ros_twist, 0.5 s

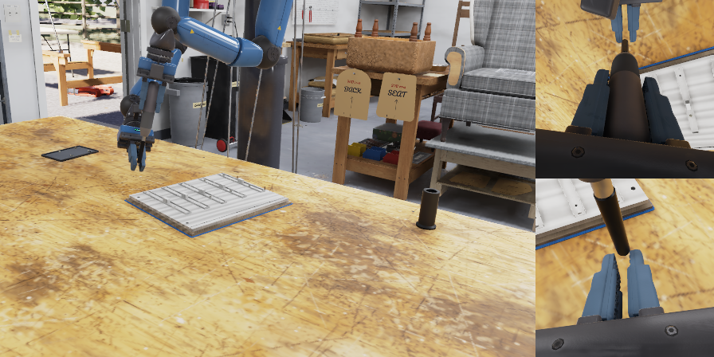R 504 25 813, 52 64 -57, 84 -49 21, 12. L 482 55 978, 19 -10 -98, -70 69 -20, 31. Base. Camera 1426 1058 1244, -79 -52 -32, -56 83 5

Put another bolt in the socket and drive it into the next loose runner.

right_twist: {linear: {x: 0.003, y: -0.022, z: -0.011}, angular: {x: -0.06, y: 0.04, z: 0.00}}
right_gripper: {position: 0.014}
left_twist: {linear: {x: -0.005, y: 0.006, z: 0.017}, angular: {x: 0.01, y: 0.00, z: -0.01}}
left_gripper: {position: 0.000}
cmd_vel: {linear: {x: 0.000, y: 0.000}, angular: {z: 0.000}}
